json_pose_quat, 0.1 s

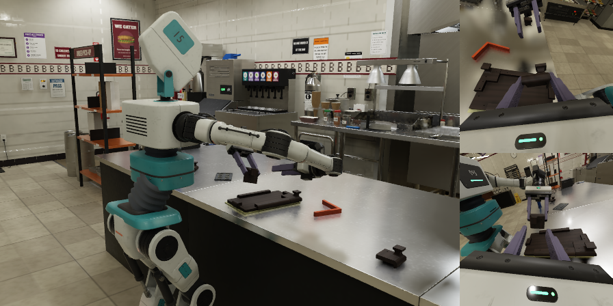R 413 -319 190, -6 97 -23, 91 -4 -41, 52. L 408 -154 151, -22 -78 -59, -96 6 28, 68. Base. Camera -777 -1369 588, 64 74 -20, 75 -66 0
{"right": {"position": [0.413, -0.319, 0.190], "rotation": [0.530, -0.648, -0.444, -0.318], "gripper": 0.052}, "left": {"position": [0.408, -0.154, 0.151], "rotation": [0.402, 0.656, -0.605, 0.206], "gripper": 0.068}, "base": [0.000, 0.000, 0.000]}

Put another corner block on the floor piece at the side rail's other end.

{"right": {"position": [0.410, -0.313, 0.190], "rotation": [0.535, -0.646, -0.441, -0.319]}, "left": {"position": [0.412, -0.202, 0.155], "rotation": [0.480, 0.647, -0.536, 0.253], "gripper": 0.058}}
